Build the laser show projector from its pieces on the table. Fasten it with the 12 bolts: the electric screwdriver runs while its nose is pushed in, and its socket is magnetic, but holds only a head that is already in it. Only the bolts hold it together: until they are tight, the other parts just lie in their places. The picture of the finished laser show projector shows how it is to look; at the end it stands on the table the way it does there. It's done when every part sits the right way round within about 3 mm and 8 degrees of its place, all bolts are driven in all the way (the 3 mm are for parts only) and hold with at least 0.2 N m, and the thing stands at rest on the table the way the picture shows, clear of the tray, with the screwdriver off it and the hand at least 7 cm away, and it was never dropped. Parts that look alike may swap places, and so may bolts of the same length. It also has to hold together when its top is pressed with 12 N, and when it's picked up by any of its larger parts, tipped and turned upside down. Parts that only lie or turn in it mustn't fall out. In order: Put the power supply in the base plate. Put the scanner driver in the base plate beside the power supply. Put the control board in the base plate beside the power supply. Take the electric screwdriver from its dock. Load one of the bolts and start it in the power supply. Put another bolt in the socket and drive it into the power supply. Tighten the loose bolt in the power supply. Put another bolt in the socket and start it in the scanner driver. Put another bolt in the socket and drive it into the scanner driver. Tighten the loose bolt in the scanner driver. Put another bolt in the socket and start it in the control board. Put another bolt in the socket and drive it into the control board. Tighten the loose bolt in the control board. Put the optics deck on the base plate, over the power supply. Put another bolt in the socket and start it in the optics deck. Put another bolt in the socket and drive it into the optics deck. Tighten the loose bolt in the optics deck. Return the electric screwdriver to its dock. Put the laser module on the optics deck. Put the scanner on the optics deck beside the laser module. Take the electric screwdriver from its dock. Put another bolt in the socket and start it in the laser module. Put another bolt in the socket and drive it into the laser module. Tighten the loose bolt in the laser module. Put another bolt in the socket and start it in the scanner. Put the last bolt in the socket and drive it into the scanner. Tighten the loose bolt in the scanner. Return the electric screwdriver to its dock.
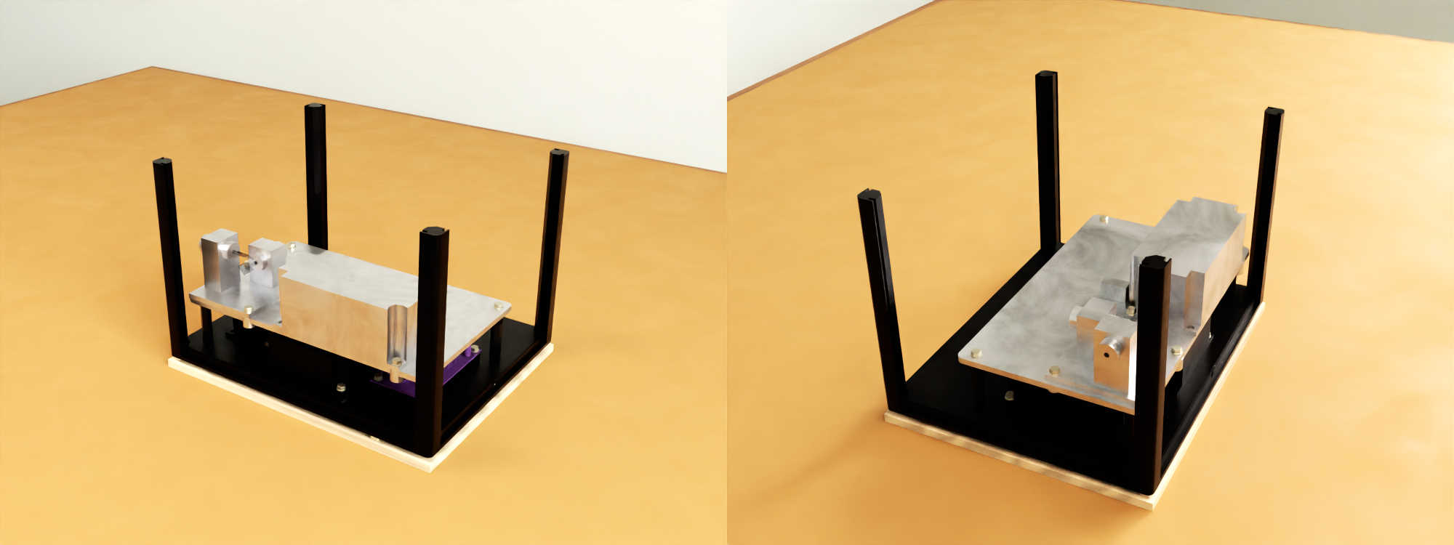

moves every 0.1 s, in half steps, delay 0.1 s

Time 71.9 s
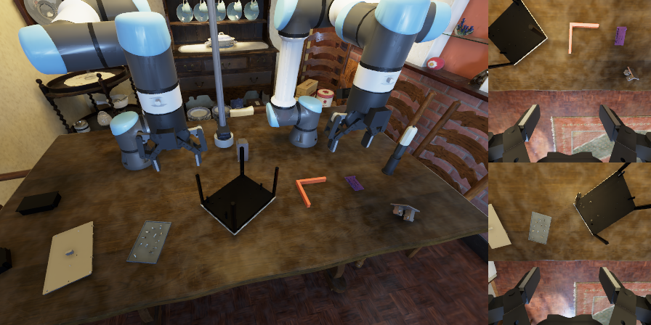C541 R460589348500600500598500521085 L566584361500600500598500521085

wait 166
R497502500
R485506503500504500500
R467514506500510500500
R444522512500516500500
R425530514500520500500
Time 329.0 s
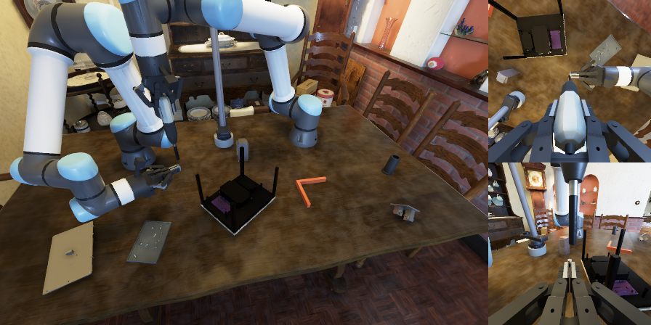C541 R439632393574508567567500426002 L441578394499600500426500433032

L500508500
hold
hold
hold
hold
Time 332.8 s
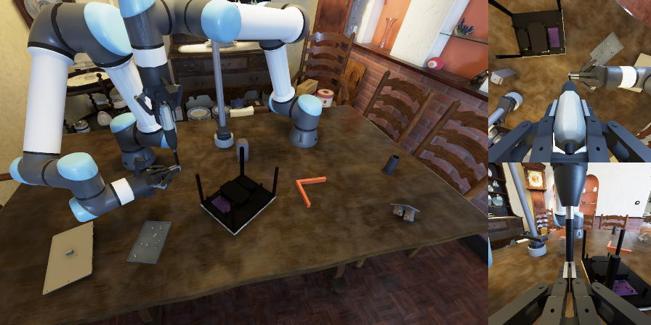C541 R439632393574508567567500426002 L441583394499600500426499433032

L500512500
L500510500
L500506500
L500500500
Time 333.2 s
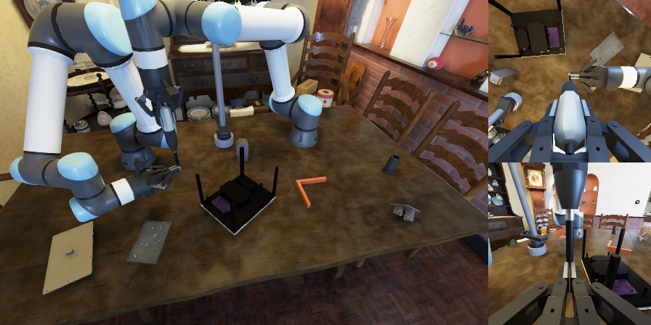C541 R439632393574508567567500426002 L441584394499600500426499433032

L500496500
hold
L500498500
hold
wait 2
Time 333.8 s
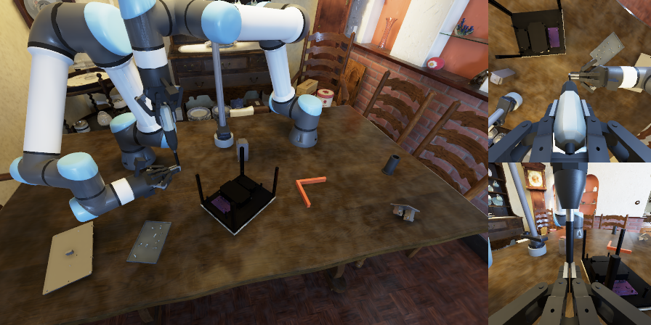C541 R439632393574508567567500426002 L441584394499600500426499433032

hold
hold
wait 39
R500500500500500500514
R500500500500500500507
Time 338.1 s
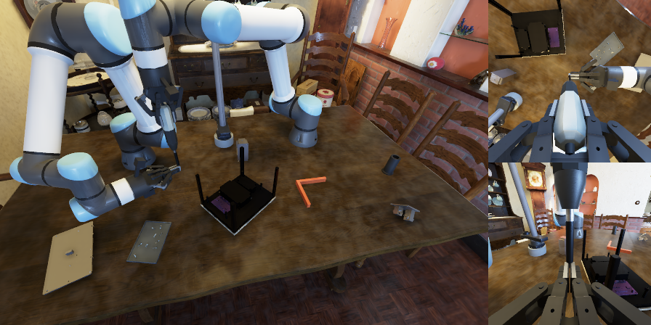C541 R439632393574508567567500426007 L441584394499600500426499433032

hold
hold
hold
R493500492 L500490500
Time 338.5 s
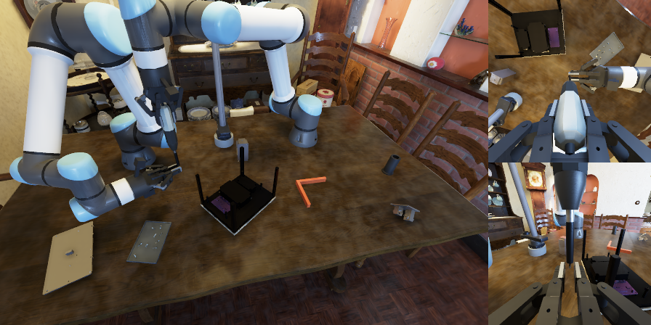C541 R439632393574508567567500426013 L441584394499600500426499433032

R484502485 L502484501
R472504475499502504500 L513482503
R465506467498506509497 L528488507
R468510467497510516500 L550504512501500498500
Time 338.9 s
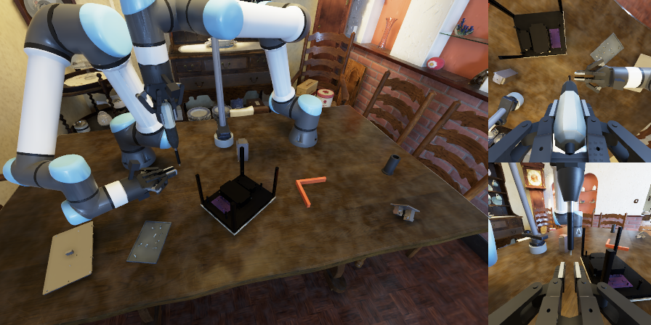C541 R434633388575510565565502424009 L444581395499600500426499433032

R477516471498514522500 L566524517
R485518477496516527500 L577538519500500497500
R488520480495518529500 L583542521
R488518480493518531500 L586542523
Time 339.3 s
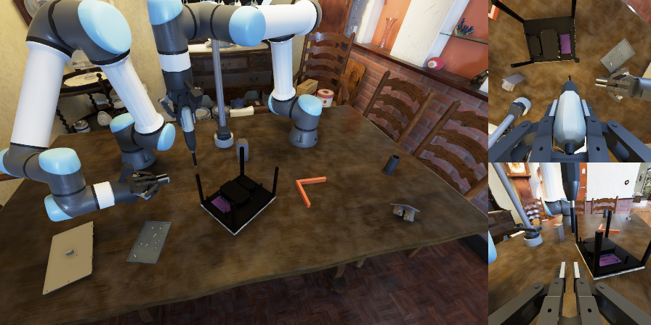C541 R430636382579526556555511417010 L460589399500600501426500433032

R489520481495518532500 L585542522500500497500
R491518482494518533500 L582542522
R489518481494520533500 L582546522501500496500
R489518481494520533500 L577546519
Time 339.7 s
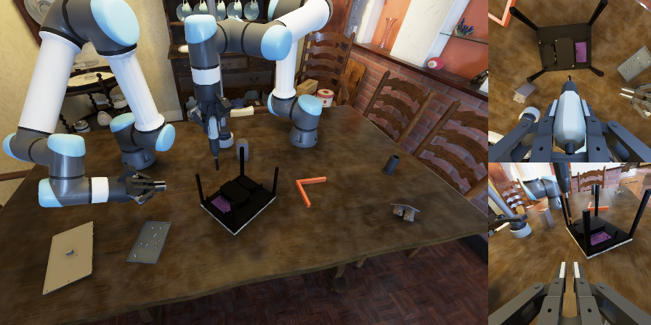C541 R427641378577546544540519410010 L478600404501600501426501433032

R489520481495518532500 L566546514500500497500
R489520481495518532500 L548544510
R489520481493518531500 L531542507
R489518481492518532500 L515532504
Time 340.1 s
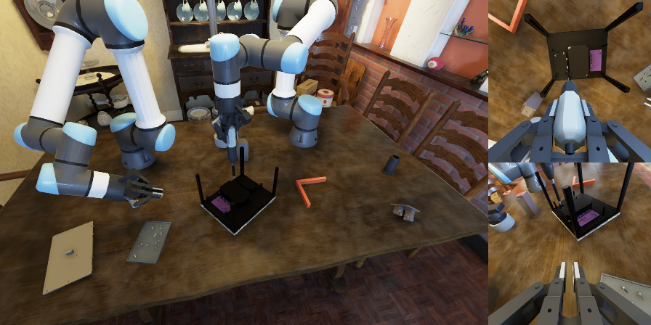C541 R425645374570564533522524405010 L489610406502600500426502433032

R489520481494520533500 L504522501
R489520481494520533500 L500510500
R488520483495518532500 L500502500
R488518483495518532500
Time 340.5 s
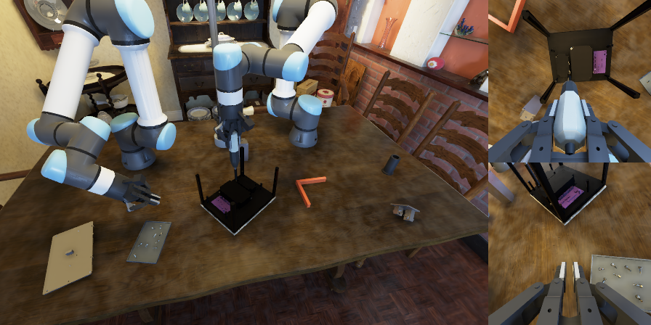C541 R422650370556580521503524403010 L490613406502600500426502433032

R488518483493518531500
R488518483492518532500
R487518482494520533500
R487518482495520532500
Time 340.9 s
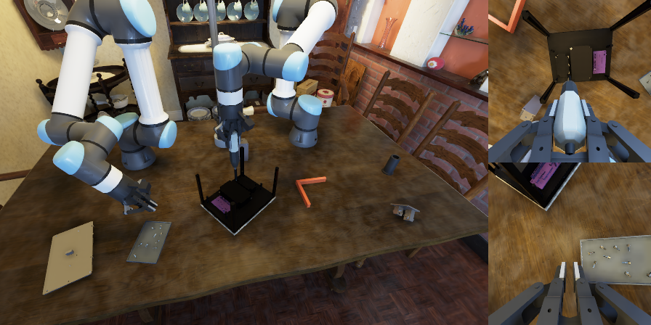C541 R419654366538592512485519403010 L490613406502600500426502433032

R487520482495518532500
R488518483493518531500
R488518483493518531500
R488516483493518531500
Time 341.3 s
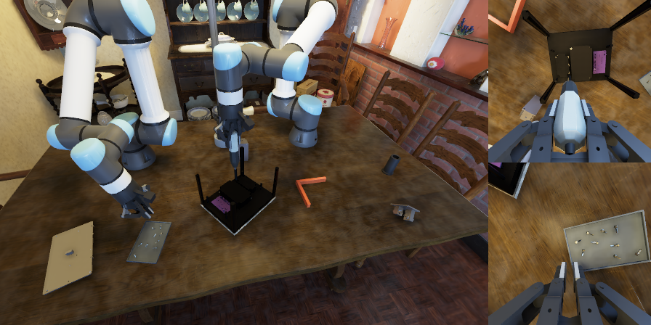C541 R416658362517598504468510406010 L490613406502600500426502433032

R490516484495516529500
R492512488495512522500
R495508493499508514500
R498502496499504507500
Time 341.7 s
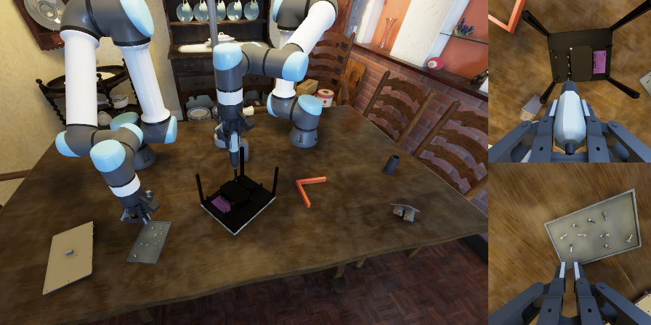C541 R414660359501600501458501409010 L490613406502600500426502433032

R500502500
hold
hold
hold
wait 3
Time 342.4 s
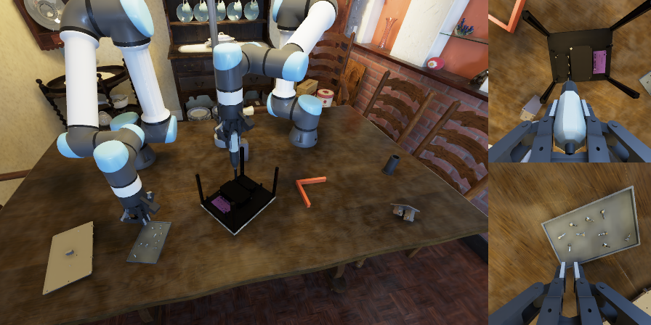C541 R414660359500600501458501409010 L490613406502600500426502433032

hold
hold
hold
hold
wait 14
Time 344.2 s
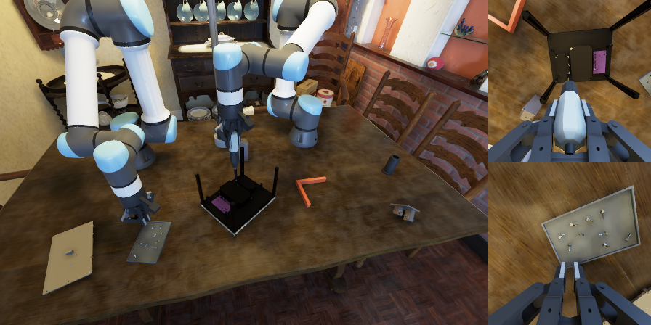C541 R414660359500600501458501409010 L490613406502600500426502433032

hold
hold
hold
hold
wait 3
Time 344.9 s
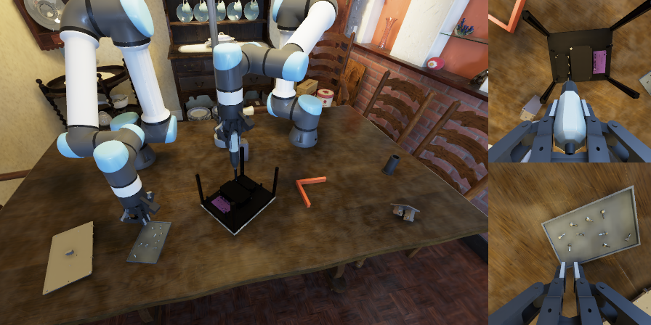C541 R414660359500600501458501409010 L490613406502600500426502433032

hold
hold
hold
hold
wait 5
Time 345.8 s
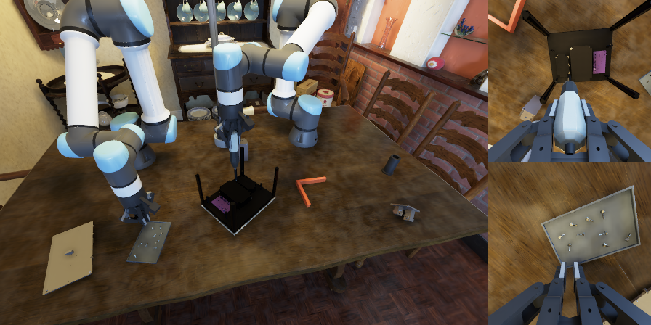C541 R414660359500600501458501409010 L490613406502600500426502433032

hold
hold
hold
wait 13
R503504500500502500500 L500500500
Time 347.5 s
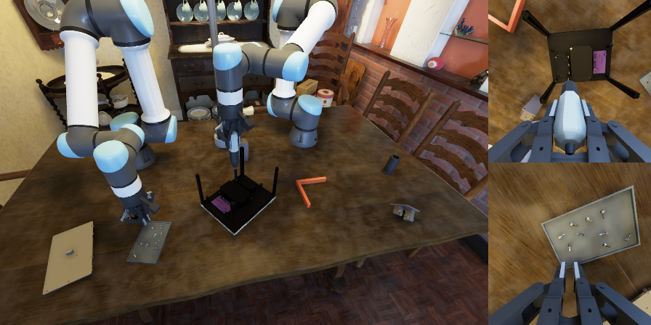C541 R414660359500600501458501409010 L490613406502600500426502433032

R507510498500506503500 L500506500
R512516494502510504500 L502510501
R516520493500514503500 L504512501
R513520493502512501500 L506510499
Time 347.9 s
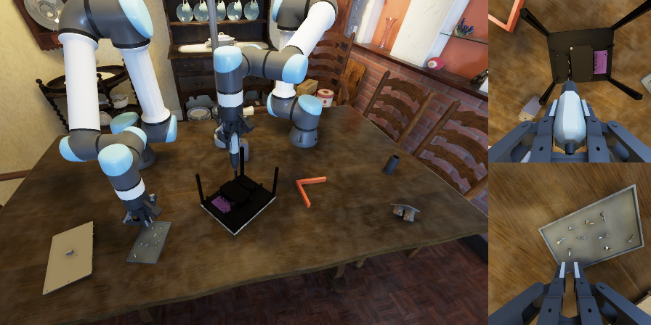C541 R417664358498600502451500413010 L490616406502600500426502433032

R505514497502506501500 L506508499
R503510500500502500500 L503506500
R502508501 L500504500
R500508500 L498504499
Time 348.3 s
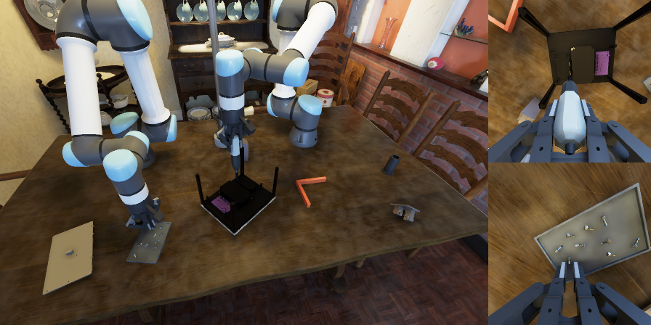C541 R418666357498600502449501414010 L491618406502600501426502433032

R500506500 L500502500
R500506500 L500502500
R500506500
L500498500
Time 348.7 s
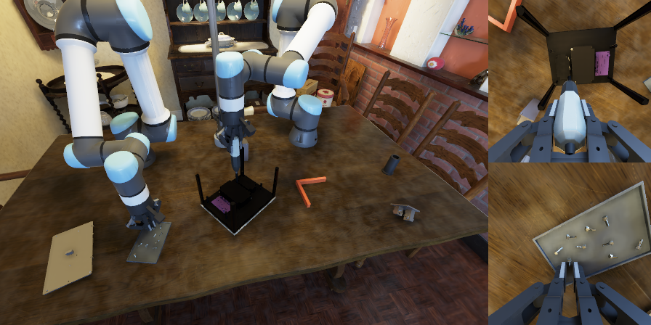C541 R418668357498600502449501414010 L491619406502600501426502433032

hold
R500502500
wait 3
L500498500
L500502500
R500500500500500500495 L500504500
R500500500500500500495 L500506500
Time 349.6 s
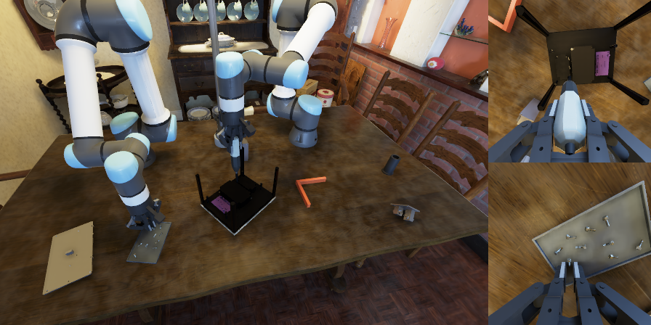C541 R418668357498600502449500414010 L491619406502600500426502433032

R500500500500500500492 L500506500
L500506500
L500506500
hold
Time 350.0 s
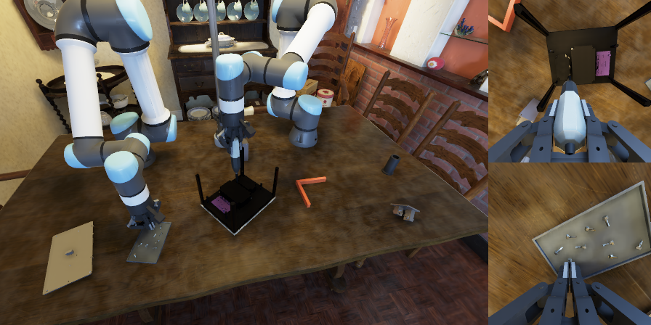C541 R418668357498600502449500414002 L491620406502600501426502433032

hold
hold
L500506500
R500498500
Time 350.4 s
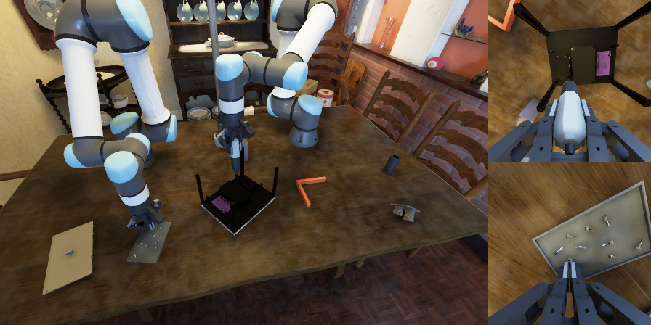C541 R418668357498600502449500414002 L491620406502600501426502433032

R500494500
R500484500
R499474502 L502506501
R499466502
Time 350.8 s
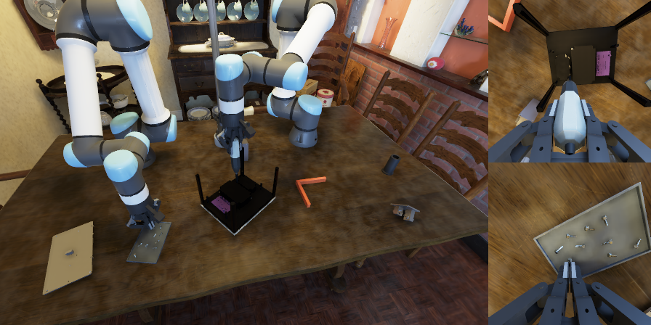C541 R418665357498600502449500414002 L491620406502600501426502433032

R500468500
R500482500
hold
hold
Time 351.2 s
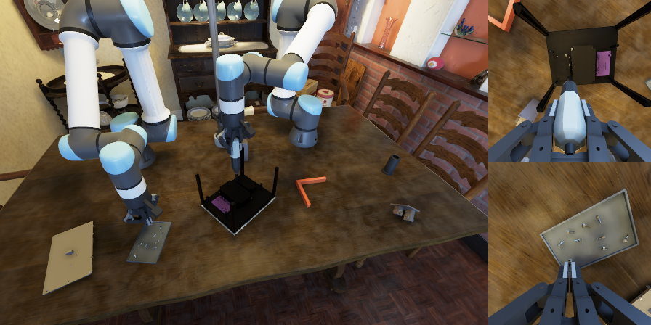C541 R418660358498600502449500414002 L491620406502600501426502433032

hold
hold
hold
hold
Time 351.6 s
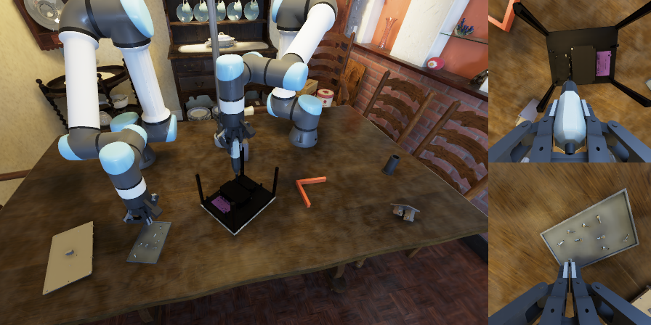C541 R418660358498600502449500414002 L491620406502600501426502433032

hold
hold
hold
hold
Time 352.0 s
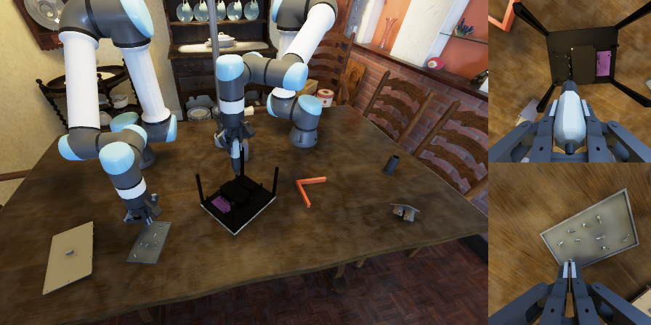C541 R418660358498600502449500414002 L491620406502600501426502433032

hold
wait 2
R503498503500498497500 L500502500
R506496505501496493500 L500498500
R510492510503490484500 L500490500
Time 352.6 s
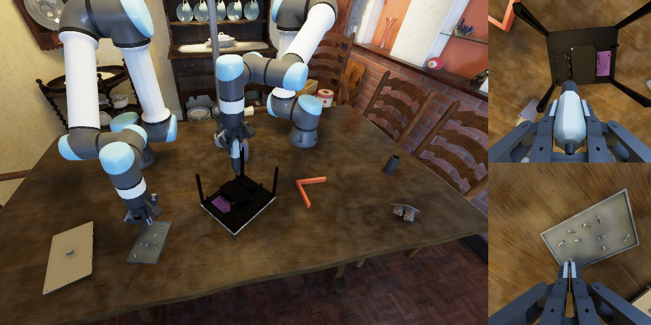C541 R418660358499600502450501413002 L491620406502600501426502433032

R512488517503486477500 L500480500
R514484521503484471500 L497462500
R515482523502482468500 L493450499
R515482523505480468500 L479444494
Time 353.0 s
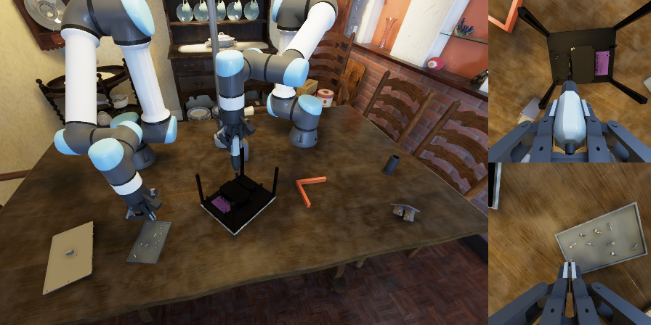C541 R421657362516599504460510409002 L491615406502600500426502433032

R517482524505480468500 L465442490
R517482524504480467500 L446442487
R514482524504480467500 L429440484500500503500
R514482524505480468500 L420442482
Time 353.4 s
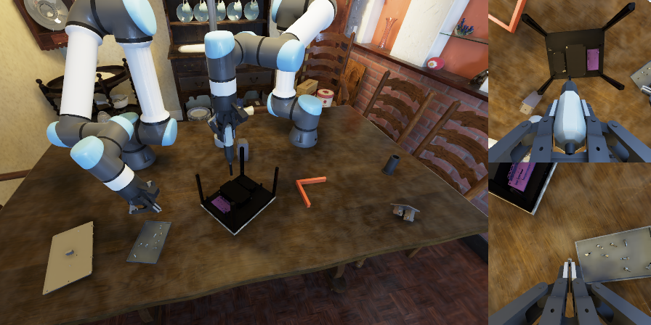C541 R425653367541591511481521404002 L479601403502600500426502433032

R514482524505480468500 L418444480
R514482524505480468500 L418444480
R517482524505480468500 L419444479500500503500
R517480524506478467500 L418444480499500504500
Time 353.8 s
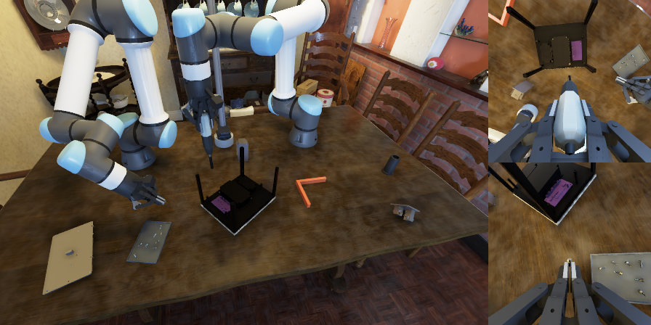C541 R428649372556580519498525403002 L464590400502600501426502433032

R514480524505478465500 L420444482
R512482523504480467500 L425450481500500503500
R514482524505480468500 L433458482
R514480524505478468500 L452478487
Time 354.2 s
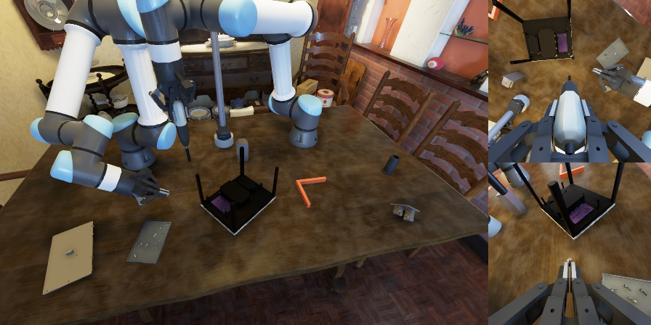C541 R431644378571563532520525405002 L446578395500600501426500433032

R514480524506478467500 L468496492
R514482524506478467500 L485508496
R514482524506478467500 L497510497
R513480526505480468500 L501506498
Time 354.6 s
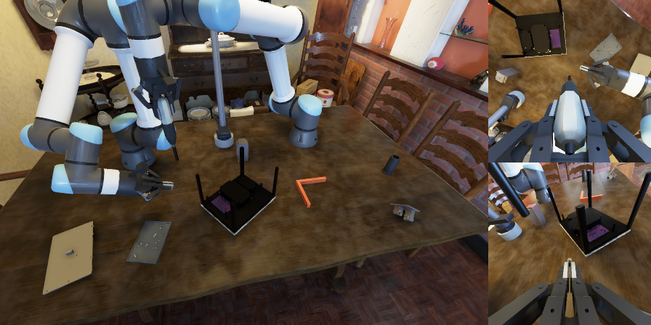C541 R434640382577546543538521410002 L441579394499600501426500433032

R513480526505480468500
R513480526504478467500
R511482524504478467500
R511482524505478468500
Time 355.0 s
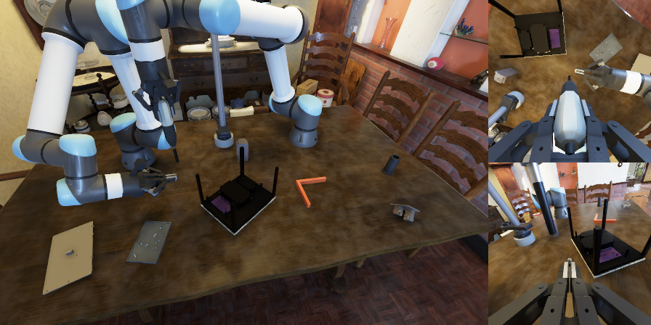C541 R437636388579527555555511417002 L441580394499600501426500433032

R510484523507480469500
R509486518504484475500
R507490513504490483500
R502496507502494491500
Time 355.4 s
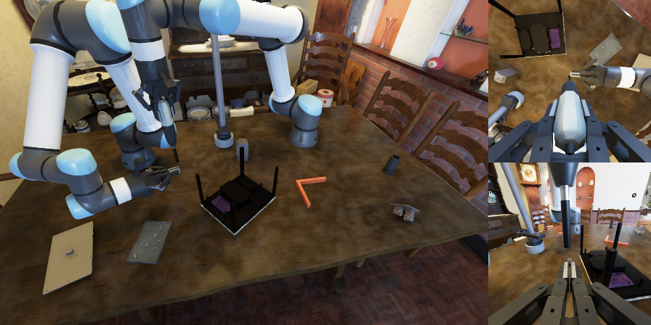C541 R439632392575510566566501425002 L441580394499600501426500433032

R500500503
hold
hold
hold
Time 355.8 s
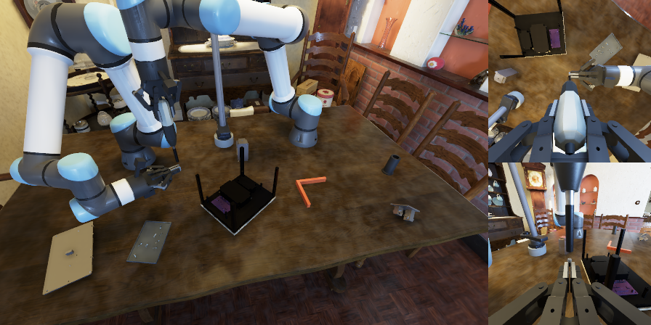C541 R439632393574508567567500426002 L441580394499600501426500433032

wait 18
L500498500
L500500500
L500504500
L500506500
L500506500
R500498500 L500506500
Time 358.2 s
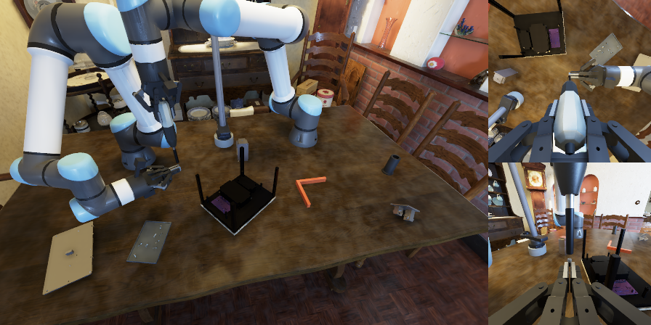C541 R439632393574508567567500426002 L441581394499600501426500433032

L500504500
L500502500
L500502500
L500504500
